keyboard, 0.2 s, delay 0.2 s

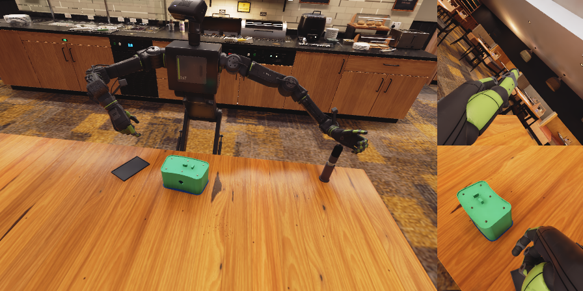R -327 554 855, 45 78 43, 33 31 -89, 39, tips 15 9 115, 15 84 116, 6 43 74, -10 40 66, -21 39 60. L 594 558 799, -46 -7 -88, -88 13 45, 0, tips 64 -96 80, 23 -80 105, 5 -84 111, -14 -79 105, -31 -69 91. Base. Camera 748, 3 59 80, 100 -5 0

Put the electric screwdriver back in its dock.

esc
